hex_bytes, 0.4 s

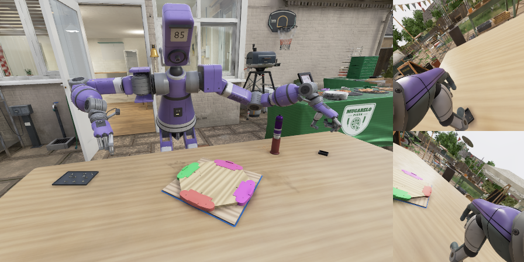R -345 325 628, 13 97 -21, 49 -25 -83, 37, tips 15 11 114, 15 83 114, 6 44 74, -10 40 66. L 608 332 808, 1 100 -5, -63 4 78, 30, tips 16 -16 107, 16 -78 107, 6 -44 74, -10 -40 66. Base. Camera 464, -1 36 93, 100 3 0

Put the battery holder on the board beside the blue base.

8008008008008008009C98008008008008008008008008008008008006016F4B577C07EE6B6AFF800800800800800800800800800800800800800800800
